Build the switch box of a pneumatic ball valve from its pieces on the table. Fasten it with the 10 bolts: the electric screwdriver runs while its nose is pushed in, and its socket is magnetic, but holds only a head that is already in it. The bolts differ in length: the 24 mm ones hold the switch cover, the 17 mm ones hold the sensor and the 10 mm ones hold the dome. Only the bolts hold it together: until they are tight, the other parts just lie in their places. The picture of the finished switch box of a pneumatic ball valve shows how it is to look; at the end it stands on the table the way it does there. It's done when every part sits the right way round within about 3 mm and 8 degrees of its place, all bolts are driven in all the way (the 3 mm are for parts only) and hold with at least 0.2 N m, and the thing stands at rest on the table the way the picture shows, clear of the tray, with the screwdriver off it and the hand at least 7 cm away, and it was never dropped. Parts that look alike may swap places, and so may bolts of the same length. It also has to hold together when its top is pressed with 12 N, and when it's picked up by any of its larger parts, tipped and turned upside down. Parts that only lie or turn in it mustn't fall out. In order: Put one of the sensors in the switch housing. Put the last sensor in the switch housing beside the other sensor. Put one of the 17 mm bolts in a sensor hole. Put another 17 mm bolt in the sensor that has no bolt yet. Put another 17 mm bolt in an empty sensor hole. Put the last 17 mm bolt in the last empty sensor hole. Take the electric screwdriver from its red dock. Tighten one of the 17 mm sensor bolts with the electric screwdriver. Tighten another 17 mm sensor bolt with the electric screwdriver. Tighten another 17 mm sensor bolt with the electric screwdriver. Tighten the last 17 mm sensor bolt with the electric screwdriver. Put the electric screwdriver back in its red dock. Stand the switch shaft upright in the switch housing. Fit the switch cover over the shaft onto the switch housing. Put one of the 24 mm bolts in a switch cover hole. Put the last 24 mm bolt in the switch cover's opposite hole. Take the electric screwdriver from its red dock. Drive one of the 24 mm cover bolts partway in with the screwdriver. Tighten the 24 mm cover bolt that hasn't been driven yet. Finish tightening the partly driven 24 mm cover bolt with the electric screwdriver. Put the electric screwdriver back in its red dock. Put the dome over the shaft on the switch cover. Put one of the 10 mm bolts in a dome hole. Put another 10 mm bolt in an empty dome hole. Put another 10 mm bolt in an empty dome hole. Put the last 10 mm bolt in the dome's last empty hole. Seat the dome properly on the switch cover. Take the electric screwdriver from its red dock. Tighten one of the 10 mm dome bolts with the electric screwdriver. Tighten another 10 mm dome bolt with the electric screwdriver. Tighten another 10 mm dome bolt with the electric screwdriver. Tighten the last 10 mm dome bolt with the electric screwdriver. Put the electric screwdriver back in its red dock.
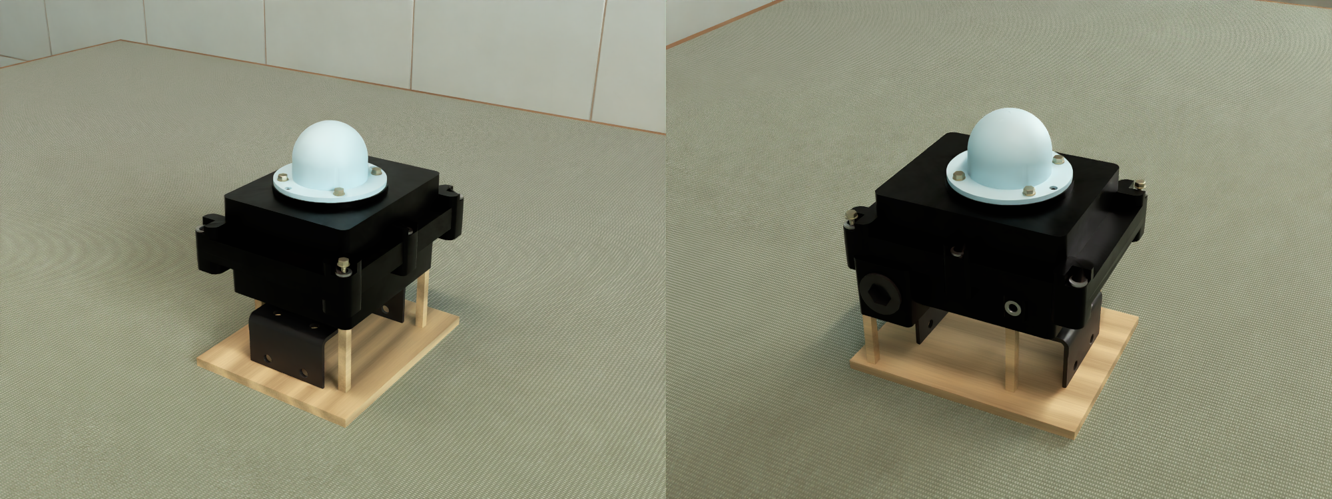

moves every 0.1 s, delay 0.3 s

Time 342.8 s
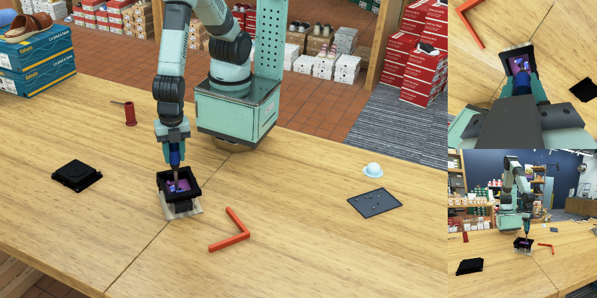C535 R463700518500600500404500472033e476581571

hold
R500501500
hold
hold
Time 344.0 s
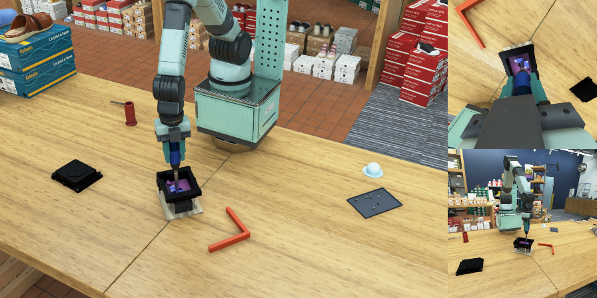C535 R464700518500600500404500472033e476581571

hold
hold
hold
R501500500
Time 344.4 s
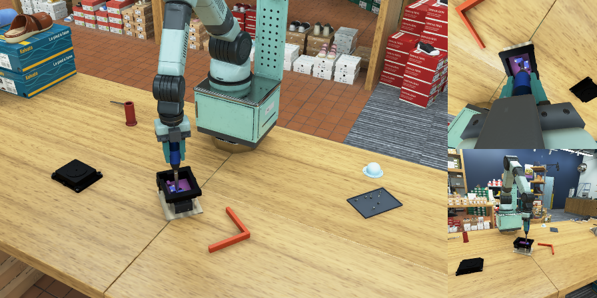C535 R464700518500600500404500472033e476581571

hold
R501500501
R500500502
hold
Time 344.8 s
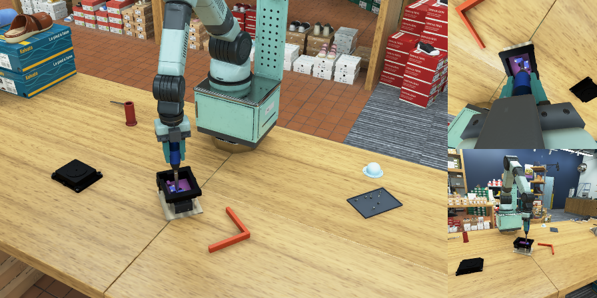C535 R464700518500600500404500472033e477581571

R499500501
R498500501
R498500500
R499500499
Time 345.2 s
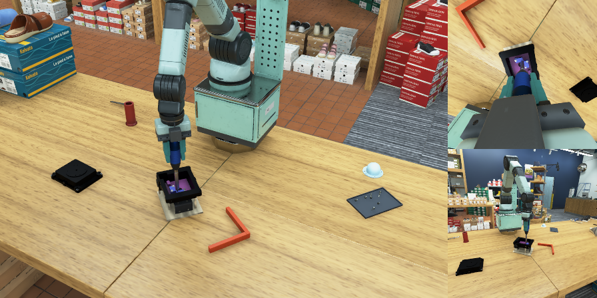C535 R464700519500600499404500472033e476580572

R500500498
R501500498
hold
R501500500
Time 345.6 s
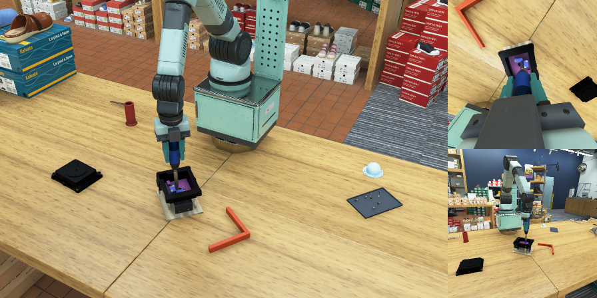C535 R463700519500600500404500472033e476581571

R501500501
hold
hold
hold
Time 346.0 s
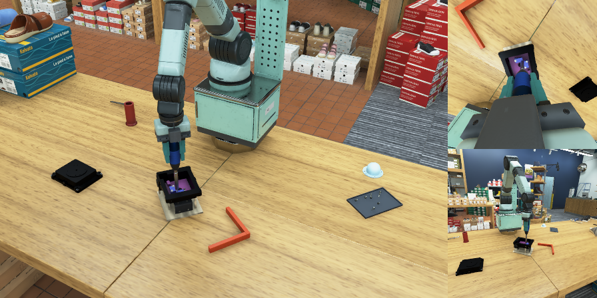C535 R463700518500600500404500472033e476581571

hold
hold
hold
hold
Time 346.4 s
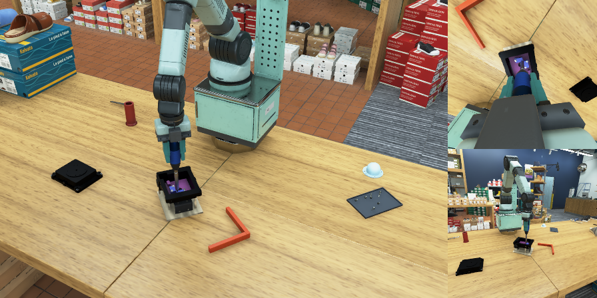C535 R464700518500600500404500472033e477581571

hold
hold
hold
hold
R500501500
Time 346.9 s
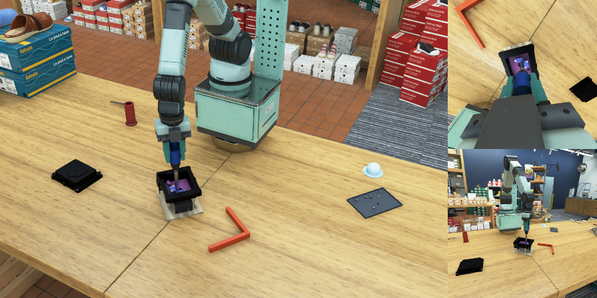C535 R464700518500600500404500472033e477581571

R500502500
hold
R500503501
hold
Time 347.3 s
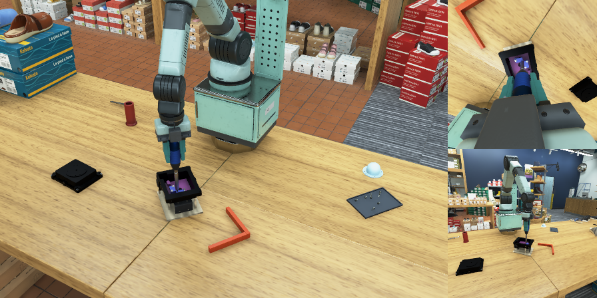C535 R464700518500600500404500472033e477581571

hold
R500503500
hold
hold
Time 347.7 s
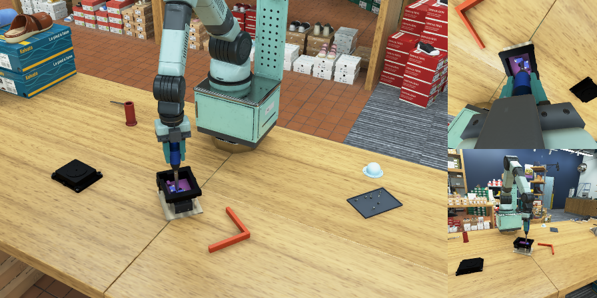C535 R464701518500600499404500472033e476581571

R500503501
hold
hold
R500503501
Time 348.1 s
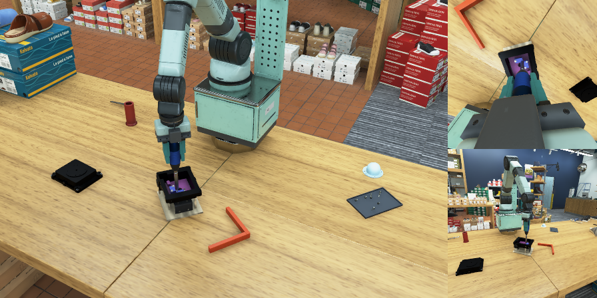C535 R463701518500600499404499472033e476581571

hold
hold
R500504501
hold
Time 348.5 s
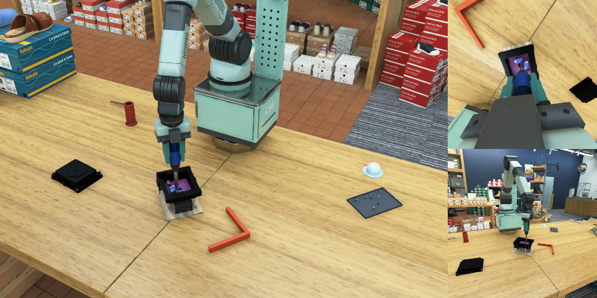C535 R463701518500600499404499472033e476581571

hold
hold
hold
hold
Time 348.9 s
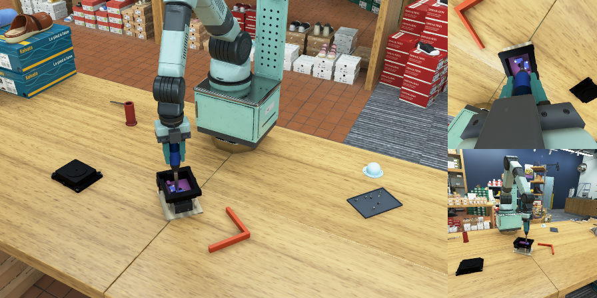C535 R463701518500600499404500472033e476581571

hold
hold
hold
hold
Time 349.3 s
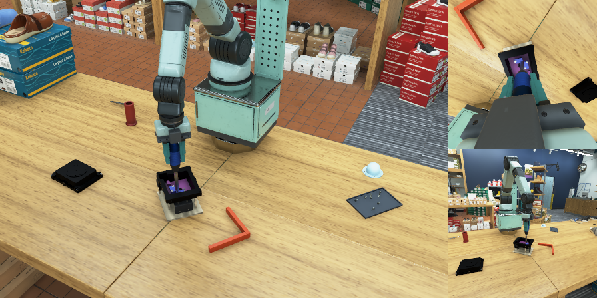C535 R463701518500600499404500472033e476581571

hold
hold
hold
hold
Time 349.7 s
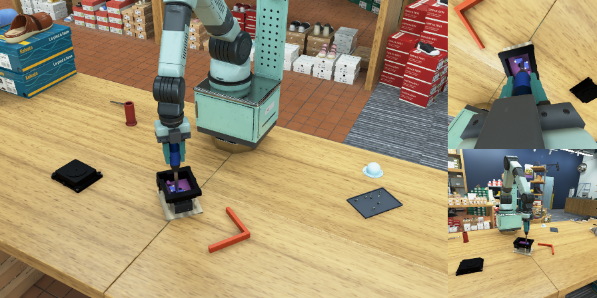C535 R463702518500600499404500472033e476581571

R500503501
hold
R500503501
hold
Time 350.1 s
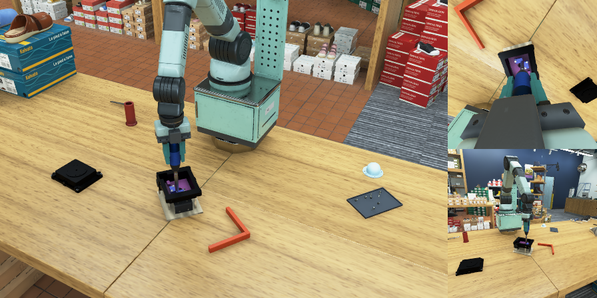C535 R463702518500600499404500472033e476581571

R500504501
hold
hold
hold
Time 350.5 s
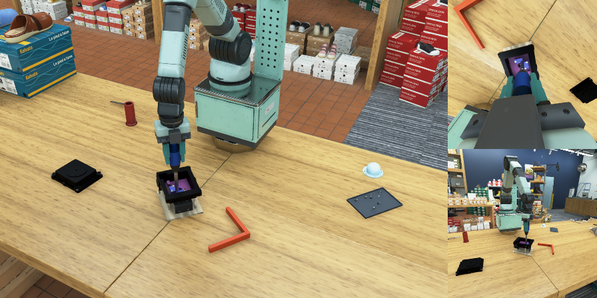C535 R463702518500600499404500472033e476581570

hold
hold
hold
R500504501
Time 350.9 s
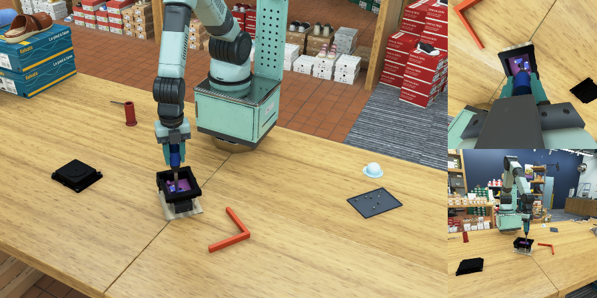C535 R463702518500600499404500472033e476581570

hold
hold
hold
hold
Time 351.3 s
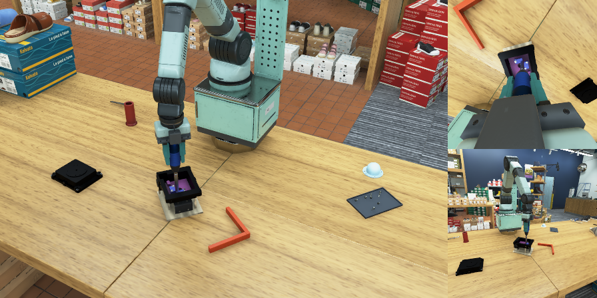C535 R463702518500600499404500472033e476582570

hold
hold
hold
R500503501
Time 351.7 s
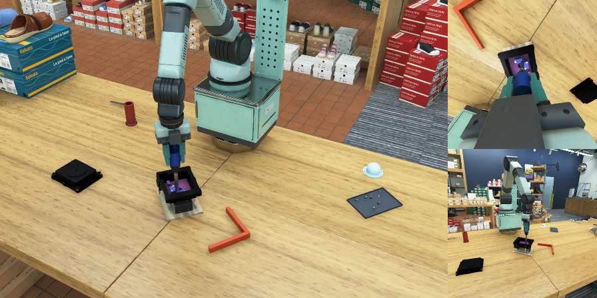C535 R463702518500600499404500472033e476582570

hold
R500504501
hold
hold
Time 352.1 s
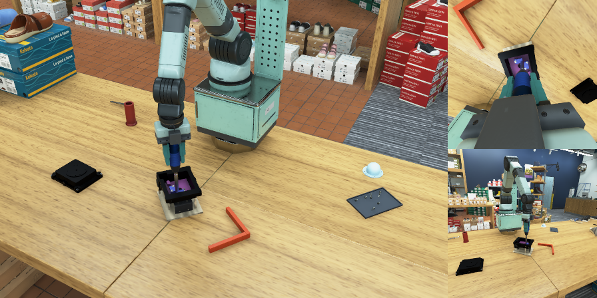C535 R463703518500600499404500472033e476582570

hold
hold
hold
hold
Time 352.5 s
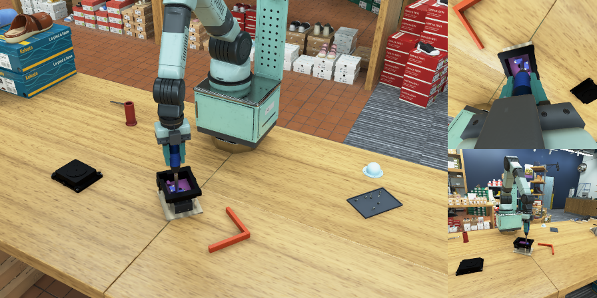C535 R463703518500600499404500472033e476582570

hold
R500503501
R500504501
hold
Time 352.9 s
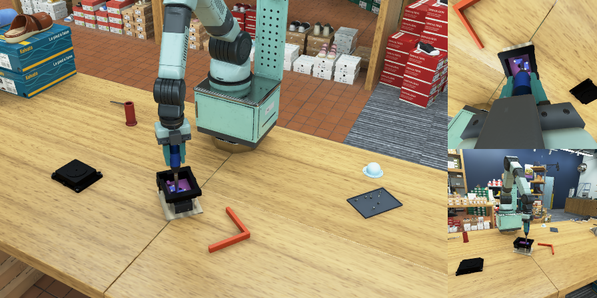C535 R463703518500600499404500472033e476582570

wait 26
R500502502
R500500502
R501496502
R501492501
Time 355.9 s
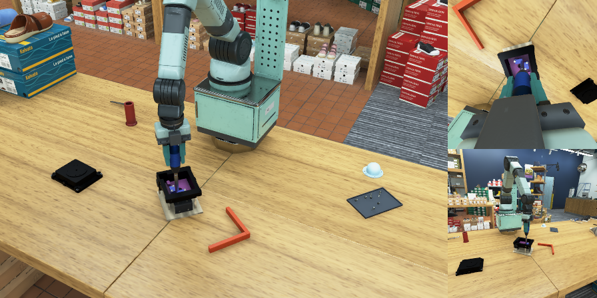C535 R463703518500600499404500472033e476582570

R503486500
R505477498
R509474498
R511475499
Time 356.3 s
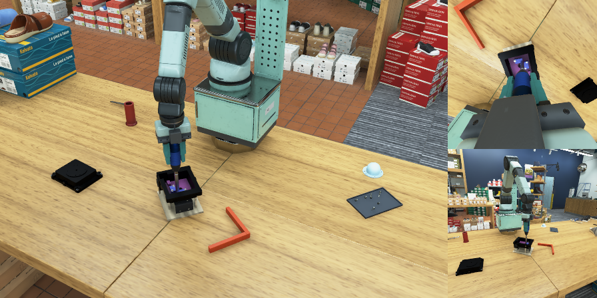C535 R464702519500600499404500472033e476581571

R510480499
R508485498
R505492499
hold
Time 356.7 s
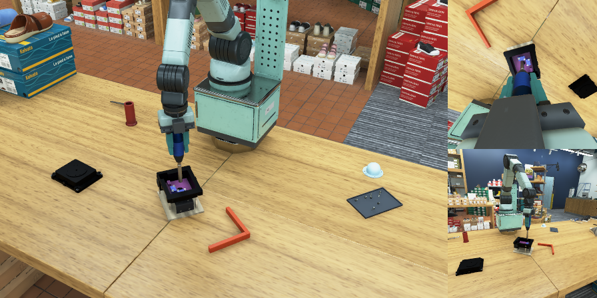C535 R467692518500600500404500472033e480576576

R500499500
hold
hold
hold
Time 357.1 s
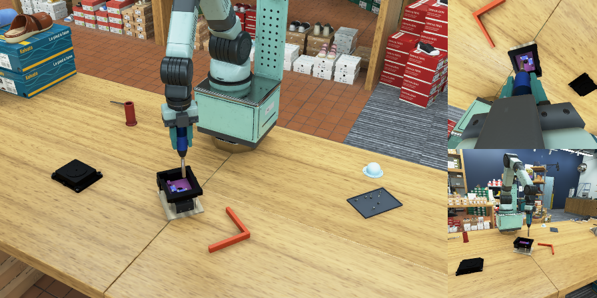C535 R469688518500600500404500472033e482575577

hold
hold
hold
hold
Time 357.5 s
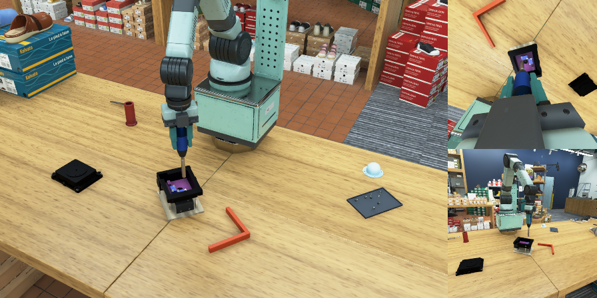C535 R469688518500600500404500472033e482575577

hold
hold
hold
hold
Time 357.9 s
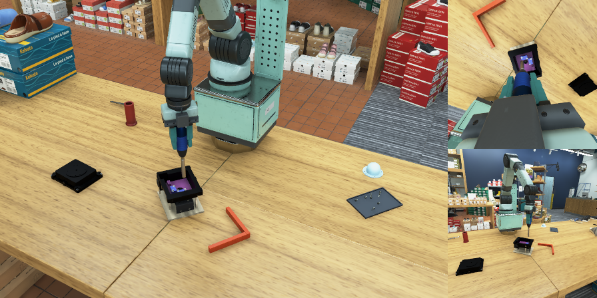C535 R469688518500600500404500472033e482575577

hold
hold
hold
hold
